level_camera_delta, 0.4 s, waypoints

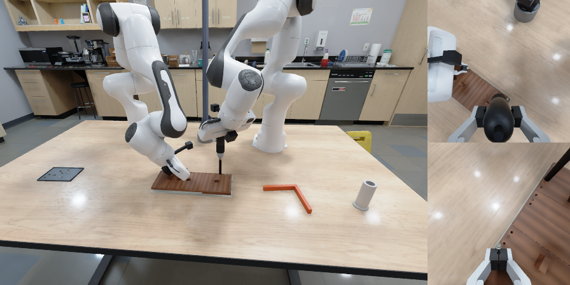R -132 496 705, 54 78 31, 50 0 -87, 2. L 23 336 689, -26 84 47, 87 0 50, 33. Camera 532, -1 46 89, 100 1 0

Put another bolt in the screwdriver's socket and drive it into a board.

R500501500500500500499 L500503500500499500468
